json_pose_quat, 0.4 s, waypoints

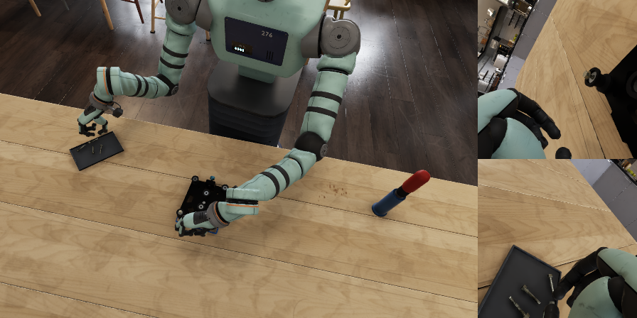R 460 -398 824, 8 7 -99, 61 -80 -1, 2, tips 15 29 90, 15 50 92, 5 37 63. L 654 13 817, 30 -8 -95, -33 93 -18, 5, tips 14 -27 90, 15 -53 91, 5 -36 62. Base. Camera 846 158 1554, -53 -12 -84, -32 94 7
{"right": {"position": [0.460, -0.398, 0.824], "rotation": [0.021, -0.946, -0.319, -0.048], "gripper": 0.002, "thumb": [0.015, 0.029, 0.090], "index": [0.015, 0.050, 0.092], "middle": [0.005, 0.037, 0.063]}, "left": {"position": [0.654, 0.013, 0.817], "rotation": [0.140, -0.180, 0.971, -0.067], "gripper": 0.005, "thumb": [0.014, -0.027, 0.090], "index": [0.015, -0.053, 0.091], "middle": [0.005, -0.036, 0.062]}, "base": [0.000, 0.000, 0.000]}

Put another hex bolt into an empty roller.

{"right": {"position": [0.459, -0.402, 0.824], "rotation": [0.022, -0.951, -0.303, -0.055], "gripper": 0.001, "thumb": [0.015, 0.030, 0.090], "middle": [0.005, 0.037, 0.062]}, "left": {"index": [0.014, -0.053, 0.091]}}
